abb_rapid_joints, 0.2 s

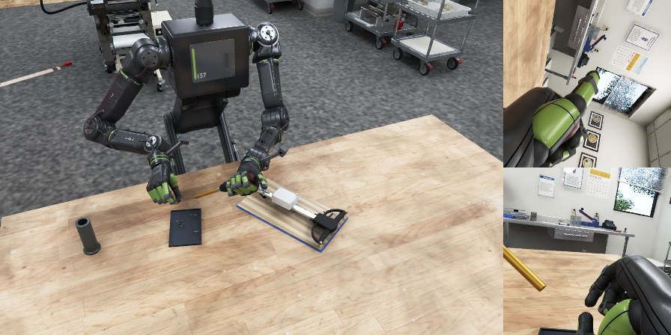R joints 6 43 -24 119 -19 -49 93, 535 -261 94, 69 24 -68, 69 -49 53, 0, tips 18 36 106, 18 58 108, 6 43 74, -10 40 66, -22 40 59. L joints 41 -5 -40 64 37 9 134, 650 -120 260, 30 -61 73, -88 13 47, 0, tips 66 -95 79, 21 -40 77, 5 -34 69, -11 -33 69, -29 -47 76. Torso joints 359. Base. Camera 1402 -387 907, -73 30 -62, 38 93 1
T_ROB_R: MoveAbsJ [6.1,43.4,-23.8,118.9,-18.6,-49.1,93.5], vmax, fine, tool0;
T_ROB_R: g_MoveTo 0.4;
T_ROB_R: Set_thumb [17.7,35.6,106.3];
T_ROB_R: Set_index [18.3,58.5,107.7];
T_ROB_R: Set_middle [6.3,43.4,74.1];
T_ROB_R: Set_ring [-9.9,40.2,65.8];
T_ROB_R: Set_little [-21.7,39.5,59.0];
T_ROB_L: MoveAbsJ [41.3,-5.1,-40.1,63.8,36.9,8.8,133.8], vmax, fine, tool0;
T_ROB_L: g_MoveTo 0.0;
T_ROB_L: Set_thumb [66.2,-94.8,78.8];
T_ROB_L: Set_index [21.4,-40.2,77.0];
T_ROB_L: Set_middle [4.8,-33.5,69.3];
T_ROB_L: Set_ring [-11.0,-33.0,68.5];
T_ROB_L: Set_little [-28.8,-46.8,76.2];
Set_torso [359.1];
Set_base [0.0,0.0,0.0];

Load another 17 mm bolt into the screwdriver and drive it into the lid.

T_ROB_R: MoveAbsJ [11.1,48.4,-27.0,119.9,-8.5,-53.0,86.7], vmax, fine, tool0;
T_ROB_R: g_MoveTo 0.6;
T_ROB_R: Set_thumb [17.8,35.6,106.3];
T_ROB_R: Set_index [18.1,58.2,107.6];
T_ROB_R: Set_middle [6.3,43.5,74.3];
T_ROB_R: Set_ring [-9.9,39.8,66.3];
T_ROB_R: Set_little [-21.3,39.7,58.5];
T_ROB_L: MoveAbsJ [37.2,-4.6,-34.3,71.8,33.3,0.8,127.3], vmax, fine, tool0;
T_ROB_L: Set_thumb [64.0,-95.8,80.3];
T_ROB_L: Set_index [21.7,-40.9,73.7];
T_ROB_L: Set_middle [4.9,-35.5,65.4];
T_ROB_L: Set_ring [-11.1,-34.8,65.4];
T_ROB_L: Set_little [-28.9,-46.6,74.6];
Set_base [-0.1,-0.1,0.0];
